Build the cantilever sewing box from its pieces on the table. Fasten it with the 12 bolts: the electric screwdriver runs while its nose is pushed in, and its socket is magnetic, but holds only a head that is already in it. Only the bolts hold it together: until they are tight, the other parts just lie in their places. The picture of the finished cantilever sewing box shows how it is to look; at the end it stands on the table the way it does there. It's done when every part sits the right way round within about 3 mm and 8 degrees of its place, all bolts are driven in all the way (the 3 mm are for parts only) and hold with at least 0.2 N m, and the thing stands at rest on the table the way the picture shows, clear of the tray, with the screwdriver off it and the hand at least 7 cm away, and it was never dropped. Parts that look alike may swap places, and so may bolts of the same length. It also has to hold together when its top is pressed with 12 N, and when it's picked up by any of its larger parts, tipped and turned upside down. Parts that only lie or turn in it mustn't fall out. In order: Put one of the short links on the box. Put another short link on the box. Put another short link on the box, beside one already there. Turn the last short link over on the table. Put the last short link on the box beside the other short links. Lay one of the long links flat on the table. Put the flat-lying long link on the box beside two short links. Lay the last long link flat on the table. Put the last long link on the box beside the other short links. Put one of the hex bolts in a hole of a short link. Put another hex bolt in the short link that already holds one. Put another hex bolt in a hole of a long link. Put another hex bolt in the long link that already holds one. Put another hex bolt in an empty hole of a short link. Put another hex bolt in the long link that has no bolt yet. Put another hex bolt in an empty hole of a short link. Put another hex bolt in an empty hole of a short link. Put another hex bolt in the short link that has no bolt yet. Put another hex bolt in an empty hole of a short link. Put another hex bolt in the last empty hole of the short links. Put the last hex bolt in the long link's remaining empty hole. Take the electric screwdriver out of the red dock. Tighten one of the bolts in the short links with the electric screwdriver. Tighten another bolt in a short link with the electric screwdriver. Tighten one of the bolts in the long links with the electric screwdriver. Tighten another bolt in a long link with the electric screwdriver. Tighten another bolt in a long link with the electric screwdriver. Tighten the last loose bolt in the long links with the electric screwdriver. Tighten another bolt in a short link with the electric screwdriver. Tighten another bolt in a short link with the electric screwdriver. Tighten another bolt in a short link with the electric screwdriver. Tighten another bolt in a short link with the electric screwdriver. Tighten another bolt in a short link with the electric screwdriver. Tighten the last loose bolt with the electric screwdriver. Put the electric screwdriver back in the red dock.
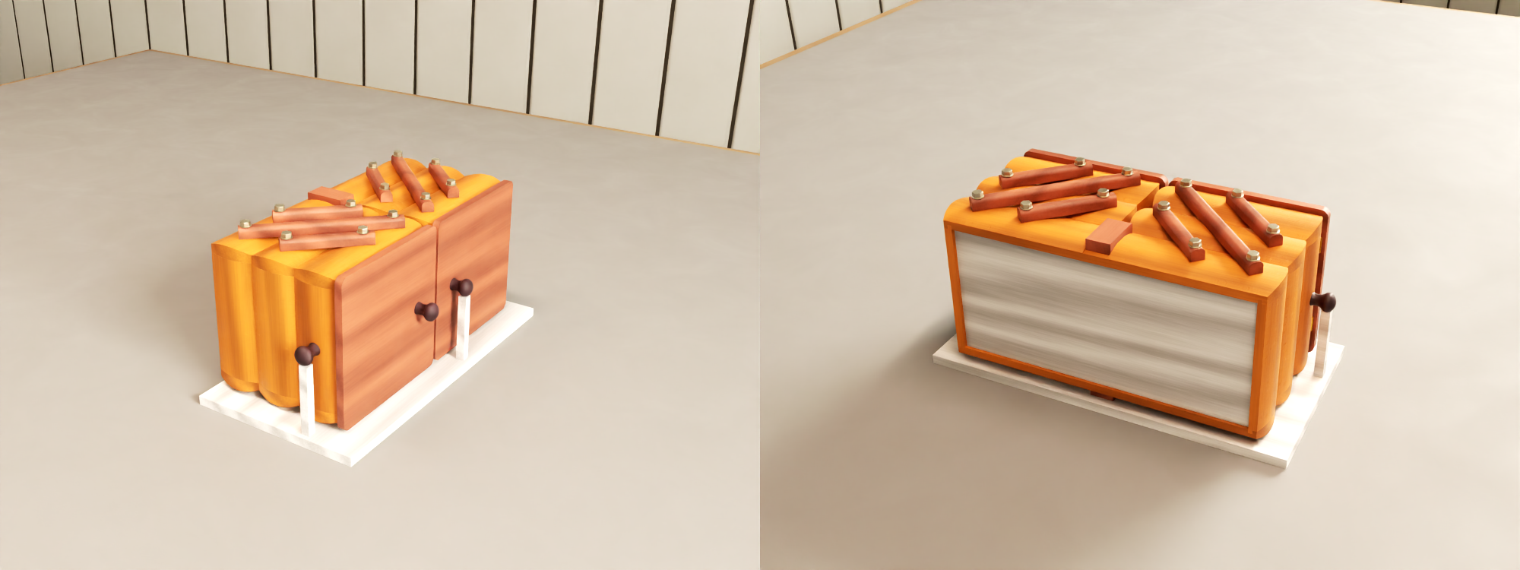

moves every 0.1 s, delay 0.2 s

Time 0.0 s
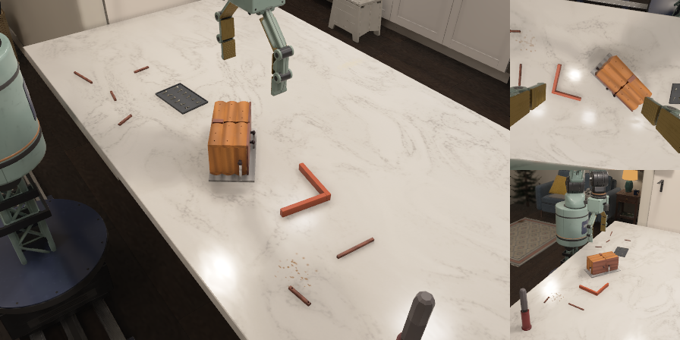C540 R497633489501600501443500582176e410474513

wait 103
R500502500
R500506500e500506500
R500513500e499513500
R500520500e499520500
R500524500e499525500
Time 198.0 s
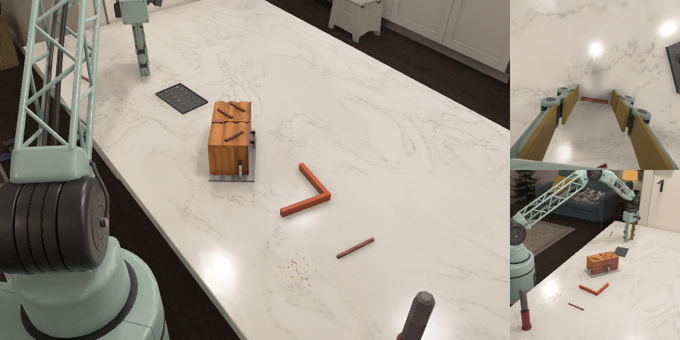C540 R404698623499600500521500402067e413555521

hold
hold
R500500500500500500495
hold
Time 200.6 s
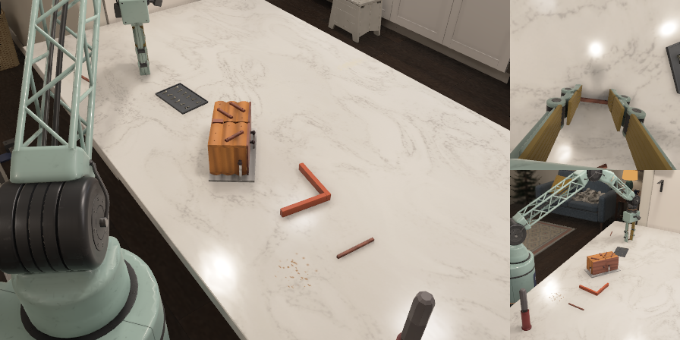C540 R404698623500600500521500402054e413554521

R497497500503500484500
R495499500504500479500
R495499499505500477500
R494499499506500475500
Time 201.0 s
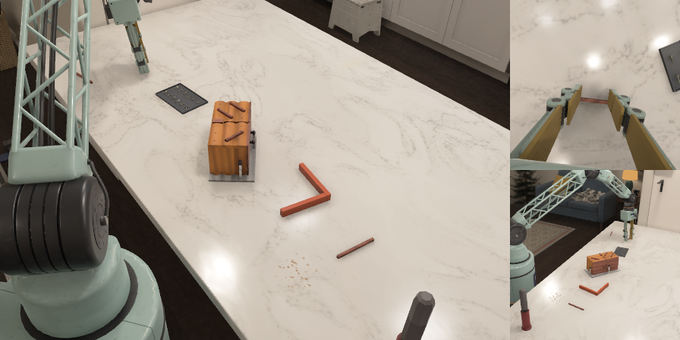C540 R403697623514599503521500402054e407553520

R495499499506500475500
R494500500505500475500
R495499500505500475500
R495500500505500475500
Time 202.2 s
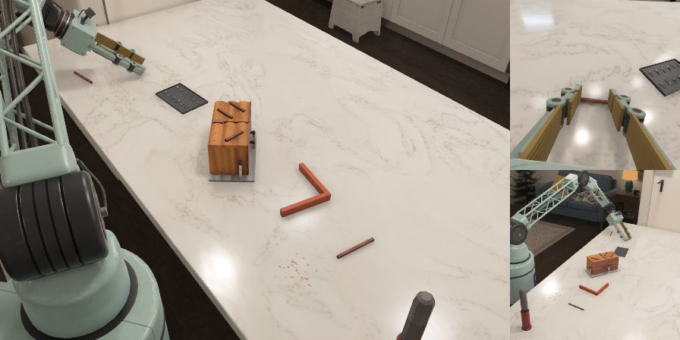C540 R398699621576562517522501402054e369573521

R500501500500500500515
R500501500500500500512
hold
hold
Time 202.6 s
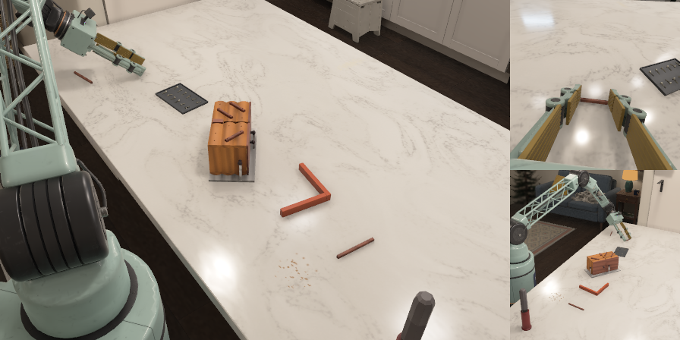C540 R398699621576563517521501402070e369574521

hold
hold
hold
R500499500
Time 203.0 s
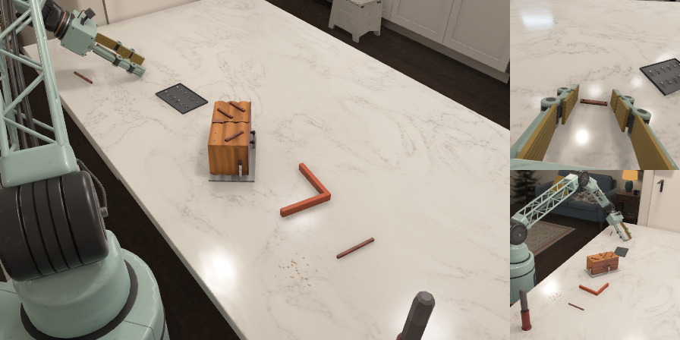C540 R398699621576563517521501402067e369574521

R500498499
R499496499
R498494500
R498492500
R498492500
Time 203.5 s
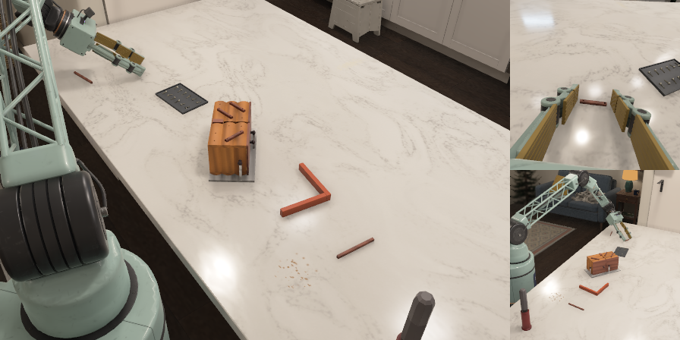C540 R397697621576563517522501402067e369573520

R499494499
R499496500
R500498500
hold
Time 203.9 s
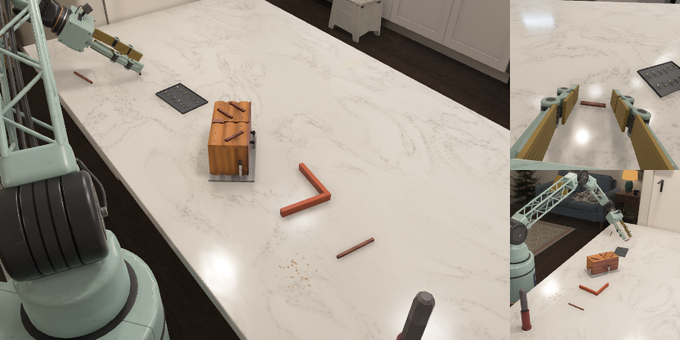C540 R397695621576563517522501402067e369571519

hold
hold
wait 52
R500499500500500501500
R500497500500500503500
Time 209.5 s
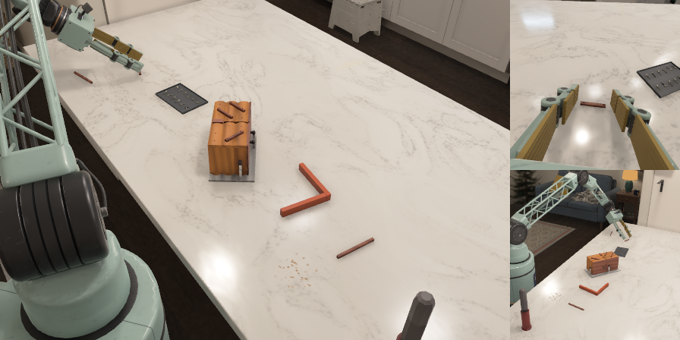C540 R397694621576563517521501402067e369571519

R501494501499500507500
R502492501497500510500
R502491500496500515500
R501491500496500519500
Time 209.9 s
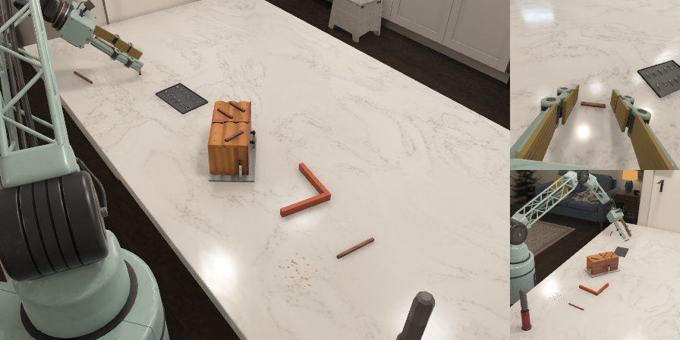C540 R397692621571569516522501402067e372566518

R503491500495500522500
R503494500494499525500
R503498501494499527500
R503501501494500527500
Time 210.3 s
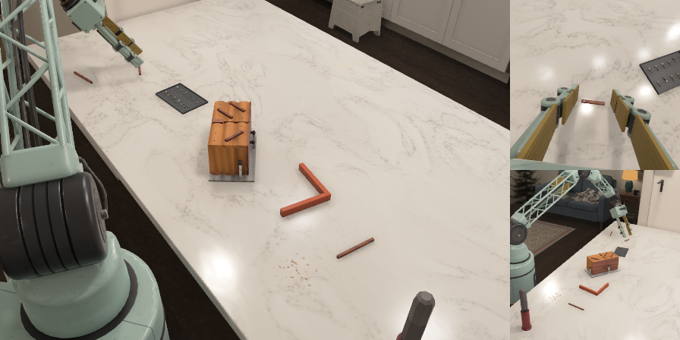C540 R398689621553584512522500402067e381557516

R503505502494500525500
R503508502495500524500
R502509501496500521500
R502508501497500517500
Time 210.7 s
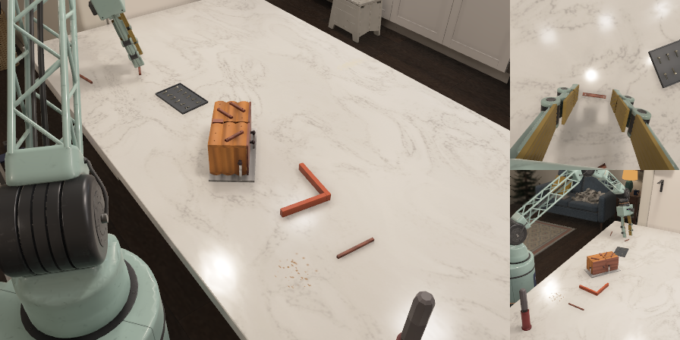C540 R399691622518598504523500403067e401550517

R500506501497499512500
R501505501498499508500
R500503500499500505500
hold
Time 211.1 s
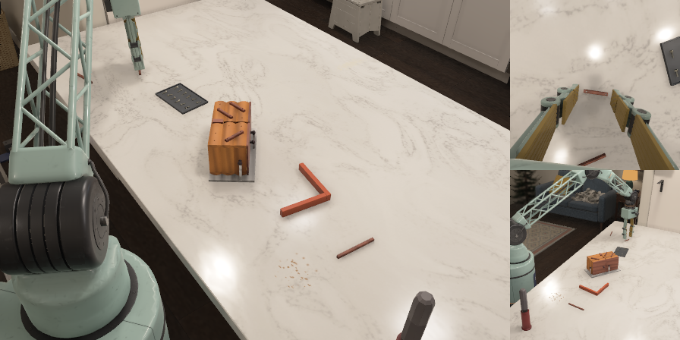C540 R400693622502600500523500403067e409551519

hold
hold
hold
hold
hold
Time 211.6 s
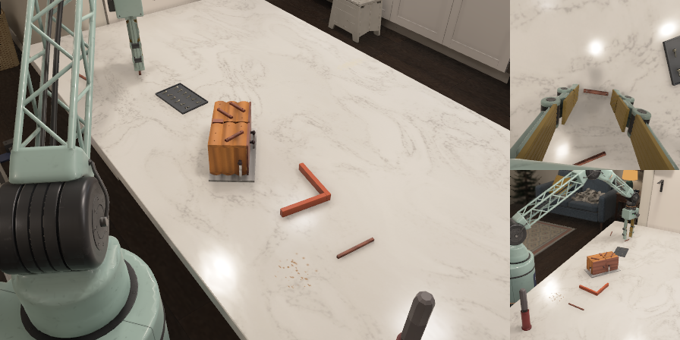C540 R400693622499600500523500403067e411552520

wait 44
R500500500500500500503
R500501500500500500503
R500503499500500500496
R500505499
R499507499500500500492
R499509499
R499509499
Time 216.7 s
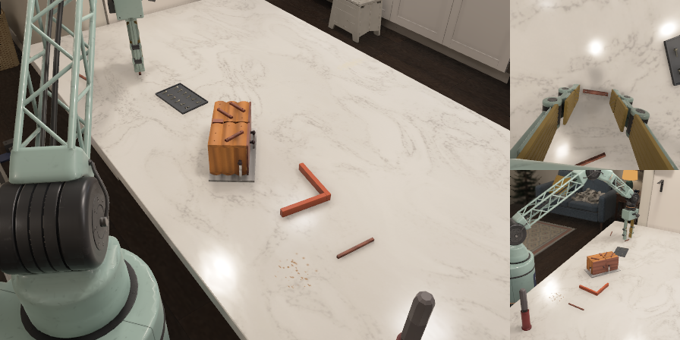C540 R400695622499600500523500403061e411553520

R500507499
R500505500
R500503500
R500502500
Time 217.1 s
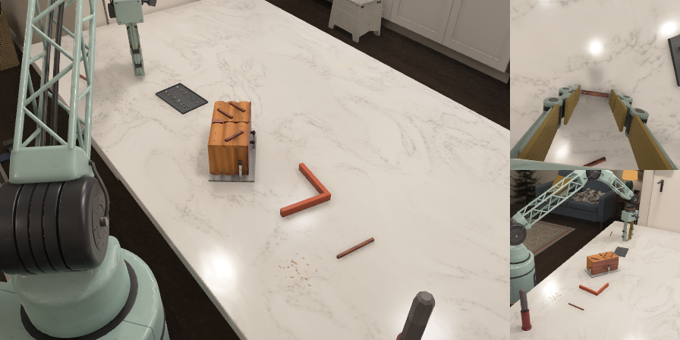C540 R400698622499600500523500403061e411554521

hold
R500501500500500500490
hold
hold
hold
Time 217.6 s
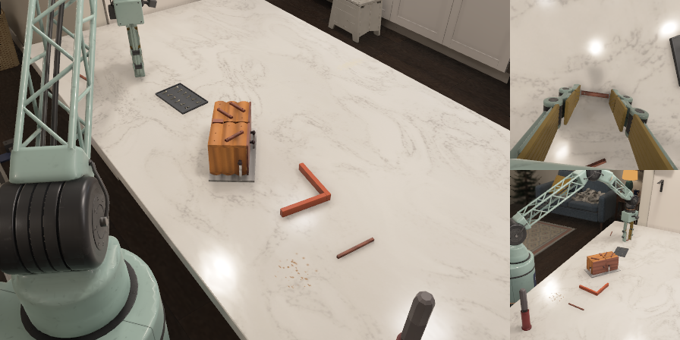C540 R400699622499600500523500403058e411554521

hold
R500500500500500500495
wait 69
R500499500
R500496500
R502492497500501500500
R504487493500502500500
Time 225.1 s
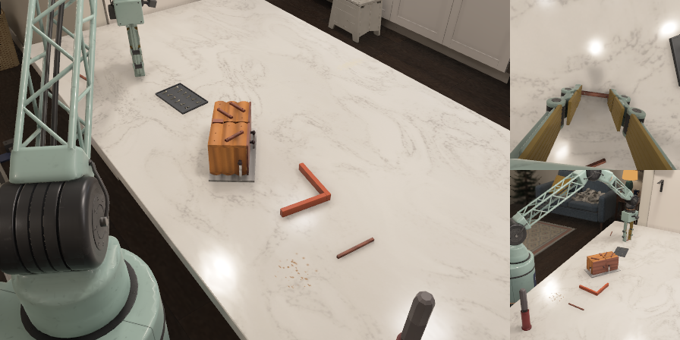C540 R400699622499600500523500403055e411554521

R508482487500503500500
R512478482500504500500
R516475475500506500500
R519474468499508500500
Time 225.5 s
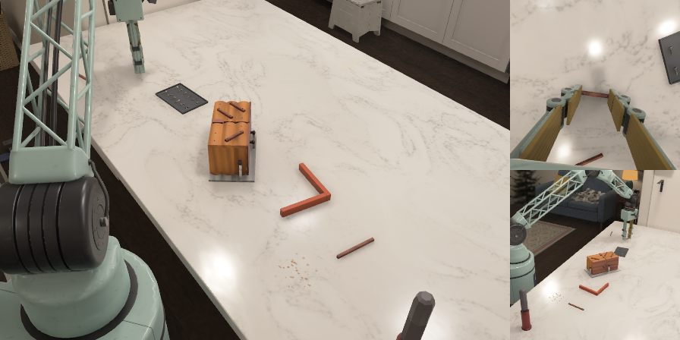C540 R402693618499600501520501402055e413545516

R522474464498509500500
R525476461497510500500
R526478460497510500500
R527480459498510500500
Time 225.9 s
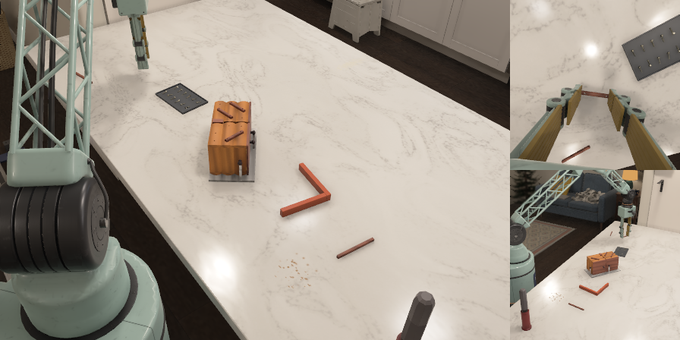C540 R409683606499600502510503401055e417533507

R528481459498510499500
R528483458497511499500
R527484459497511500500
R528485458497510500500
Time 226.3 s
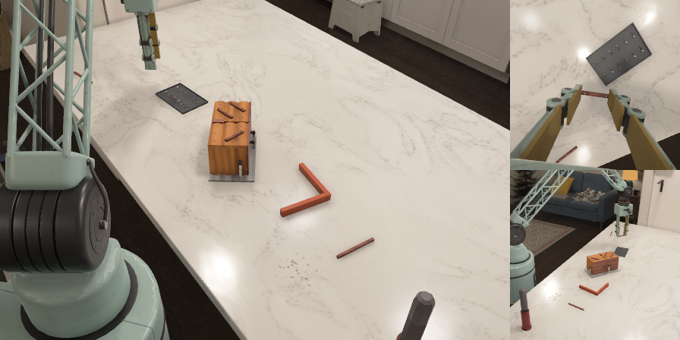C540 R422673587499600503493503400055e425515490

R528486457497510500500
R528488456497511499500
R529489455498511499500
R528490456498511499500
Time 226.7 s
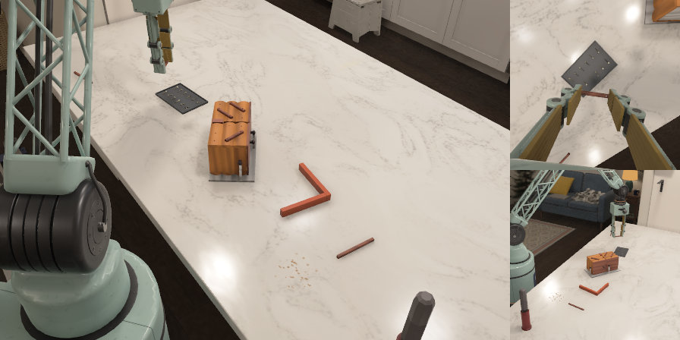C540 R433668571498600502479502402055e430507480

R528492456498511499500
R528493456497511499500
R529494456497511499500
R530496456498511499500
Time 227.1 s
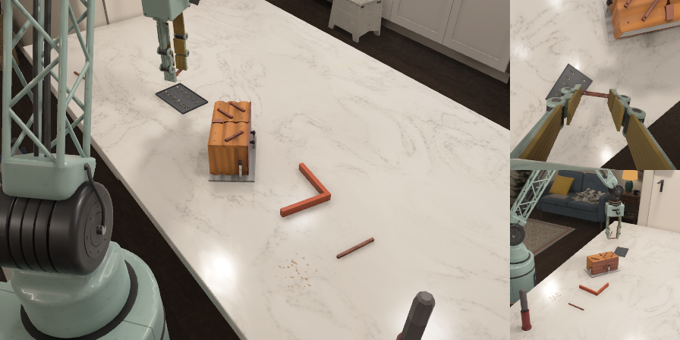C540 R446663550498600503461502408055e437496463

R530498456498511500500
R530499456498511499500
R530502457497511499500
R529504456497511499500
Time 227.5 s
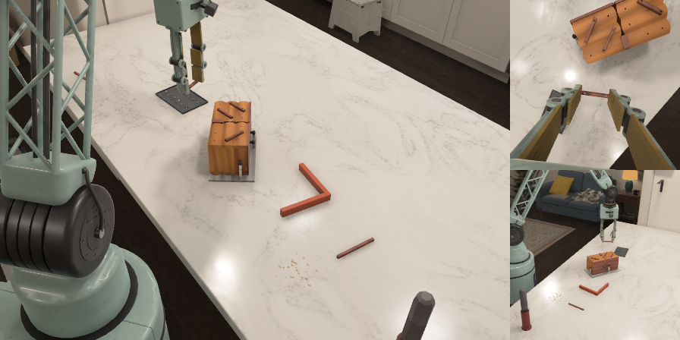C540 R459662531498600503446501416055e442490450

R528507458498511499500
R525508461498510499500
R521510468498508498500
R516511475498506498500
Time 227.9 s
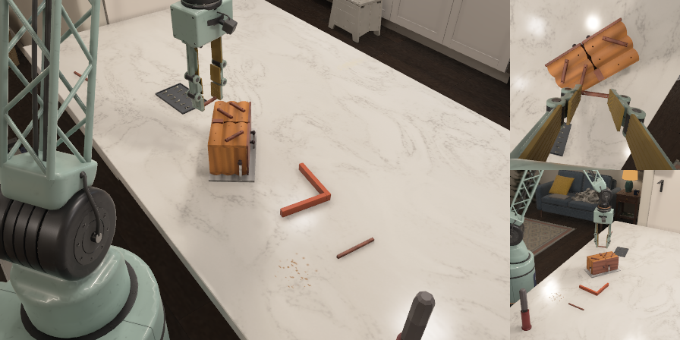C540 R471664513498600503433501425055e448487442

R511510483498504498500
R508509490498503499500
R504506496
R502504499
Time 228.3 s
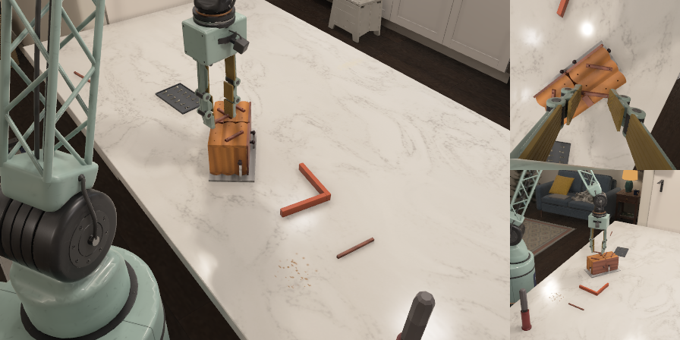C540 R478668503499600502428500431055e451487441

hold
hold
hold
hold
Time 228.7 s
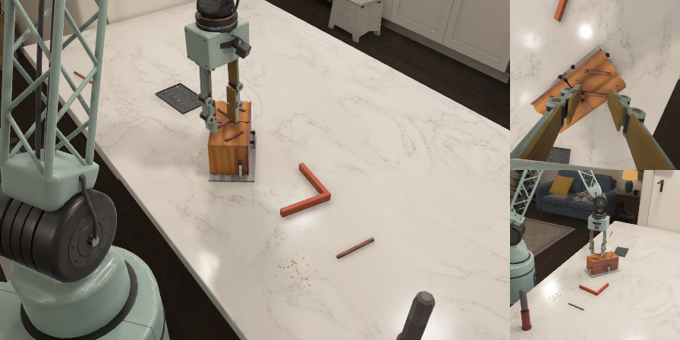C540 R478670503499600501427500432055e452488442

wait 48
R500501500
R499502500
R499503500
R500503500500499500500
R500504500
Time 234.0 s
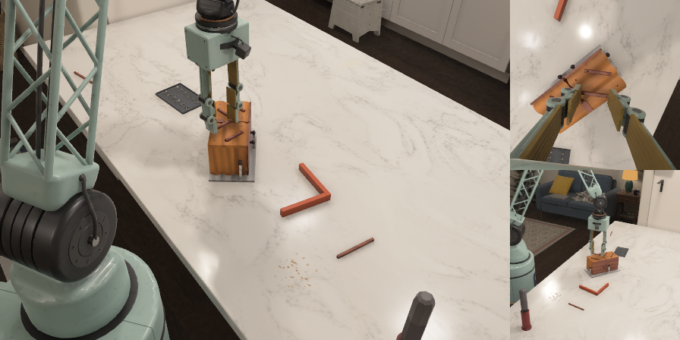C540 R478670503499600501427500432055e452488443

R500504500
R500503500
R500502500
hold
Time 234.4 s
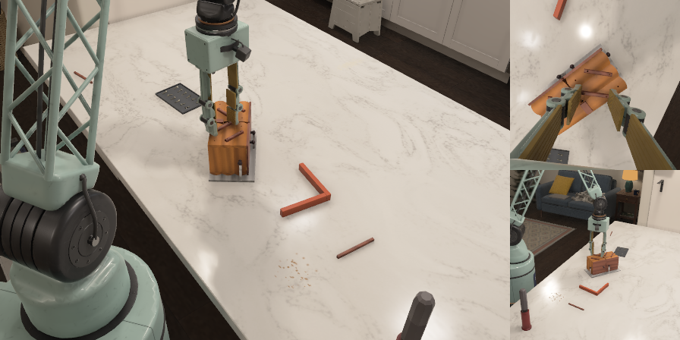C540 R478672503499600500428500431055e453489444

R500501500
R500501500
hold
hold
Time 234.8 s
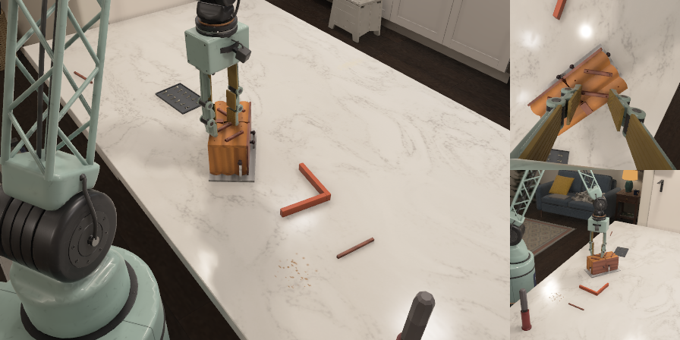C540 R478672503499600501428500431055e453489445

R500500500
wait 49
R500500500500500500514
R500500500500500500504
hold
hold
hold
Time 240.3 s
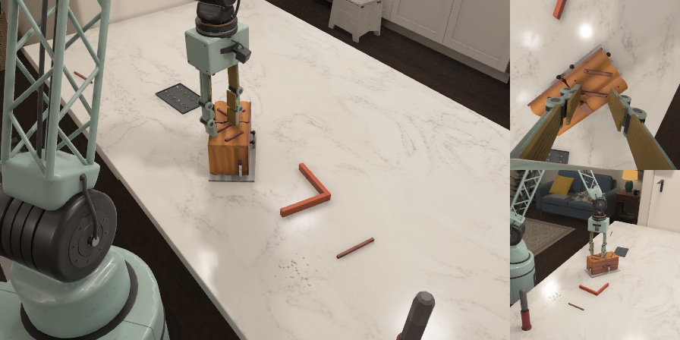C540 R478673503499600501428500431066e453489445

R500499500
R500498500
R500496500
R500494500500500500503
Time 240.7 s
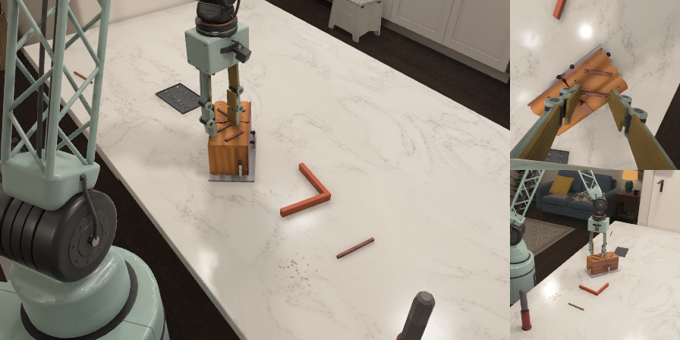C540 R478672503499600501428500431059e453489445

R500492500
R500492500500500500507
R500491500
R500492500500500500508
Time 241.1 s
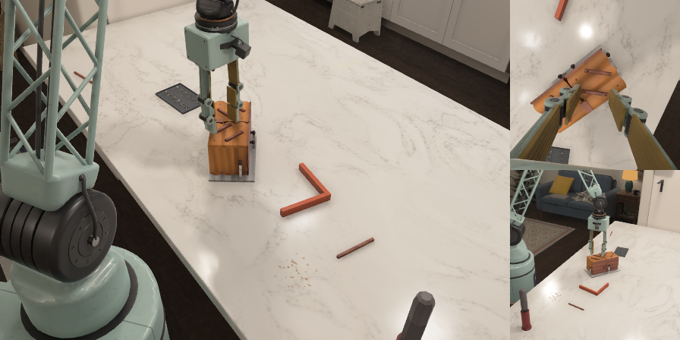C540 R478669503499600501428500431059e451488442

R500495500
R500498500
hold
hold
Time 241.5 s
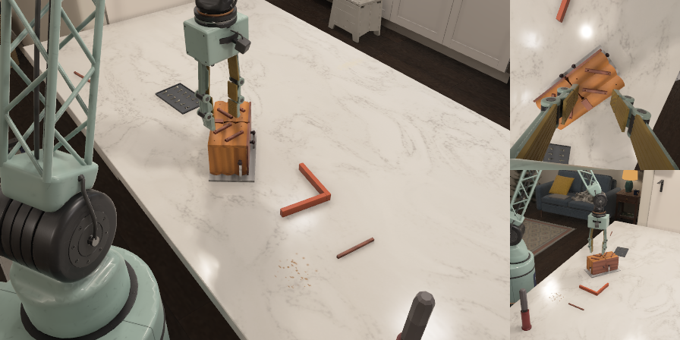C540 R478667503500600501428500431067e451487440

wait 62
R500500500500500500504
R502499499500502500500
R503497498500505500500
R506495495500509500500
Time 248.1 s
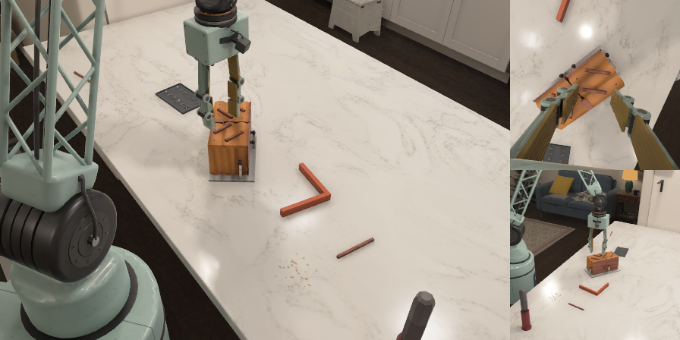C540 R478667502499600501427500432071e451487440

R509493491500514500506
R514492486500521500500
R517491482500527500506
R521492479499532499500
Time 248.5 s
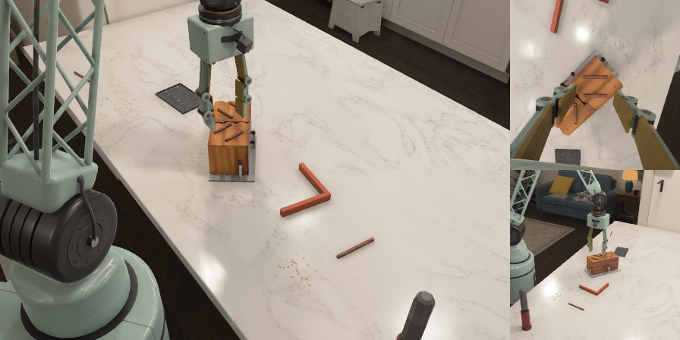C540 R481664500499600501417500444077e451486437

R522493477499535499507
R523496477499536500500
R523498477499536500506
R524501477498536499500
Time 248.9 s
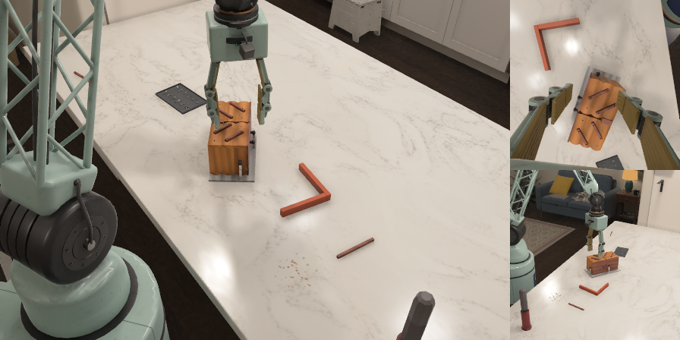C540 R492661489499600502400499496090e454483428

R524503476498536499506
R524505477498536499500
R524506477499536499504
R524508477499536498500
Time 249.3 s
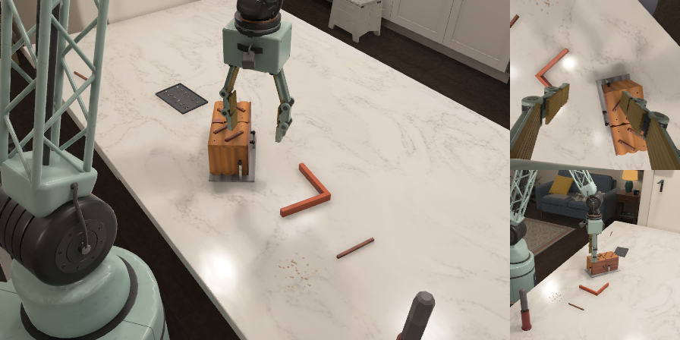C540 R501662481499600502410498543103e458483425

R524510477498536498503
R523513477498537499500
R523515476498537499500
R523517476498536498500
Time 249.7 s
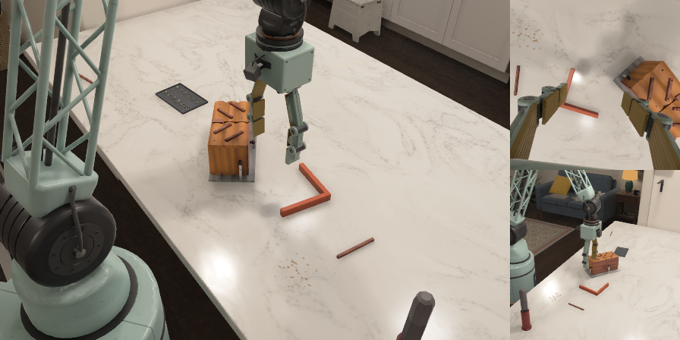C540 R512666470499600502451498587110e466485422

R523519477498535498500
R524521477499536498500
R524523476499536499500
R522524477499534499500
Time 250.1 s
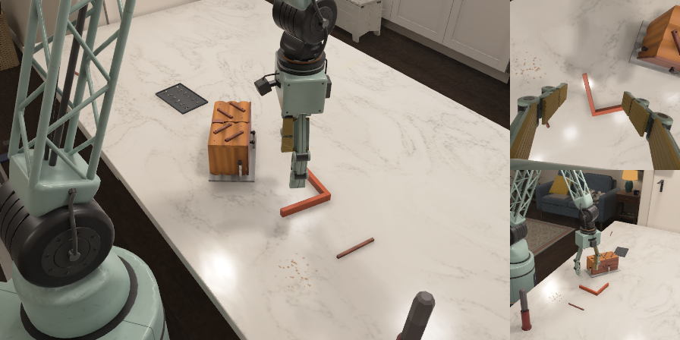C540 R523674459500600502503498600110e477488422

R520526479498532498500
R516524482498527498500
R514520486499521498500
R510515490499514498500
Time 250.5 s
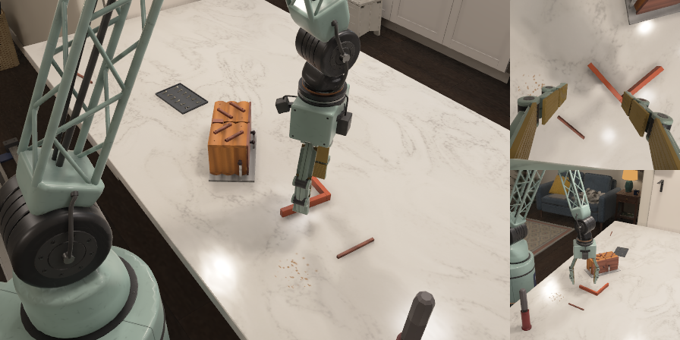C540 R531684450500600501549499587110e490493423

R506510494499509499500
R503505497499505499500
hold
R500500500
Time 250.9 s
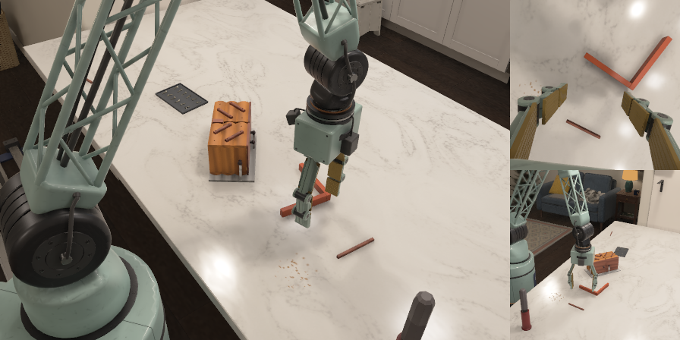C540 R534689447500600501562499579111e495496424

hold
hold
hold
hold
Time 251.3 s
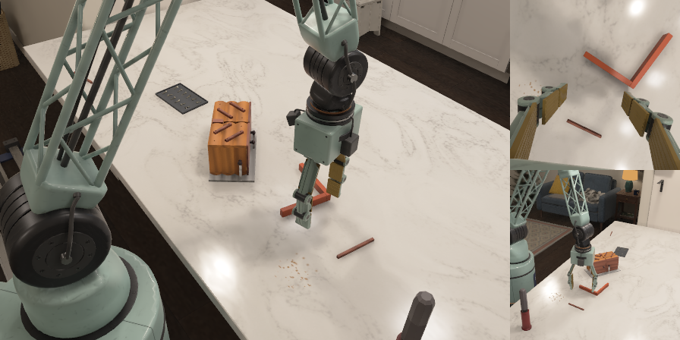C540 R534689447501600501562499578111e495496424

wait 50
R501501499
R502501498500501500500
R505501494500503500500
R509502490500505500500
R513504486500506500500
